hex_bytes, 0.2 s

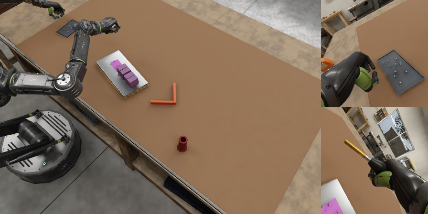R -236 892 1040, 44 88 18, 37 -36 85, 0, tips 36 63 103, 19 35 72, 5 36 73, -9 30 68, -20 29 66. L -658 1056 1377, 20 97 -16, -64 0 -77, 0, tips 17 -36 106, 18 -58 108, 6 -43 74, -10 -40 66, -21 -39 60. Base. Camera 1863, 0 84 54, 100 0 0

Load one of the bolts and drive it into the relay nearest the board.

800800800800800800FFF80080080080080080080080080080080080080080080088381F8307F77E4896FFF800800800800800800800800800800800800800800800800800800
